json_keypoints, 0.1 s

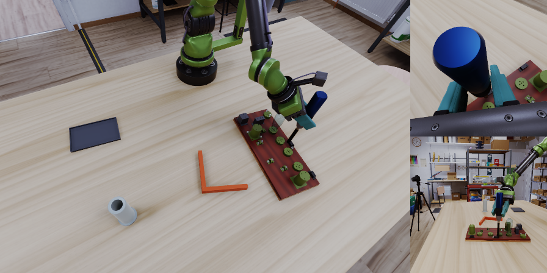R 465 92 143, 47 60 -64, 79 -61 0, 37. Camera 622 -380 588, -45 34 -83, 52 85 7
{"arm": {"points": [408.2, 19.0, 219.9, 442.2, 108.9, 142.7, 487.0, 74.3, 142.8]}}

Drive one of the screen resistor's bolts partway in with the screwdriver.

{"arm": {"points": [407.3, 16.4, 238.0, 455.6, 95.2, 160.7, 472.0, 82.6, 160.8]}}
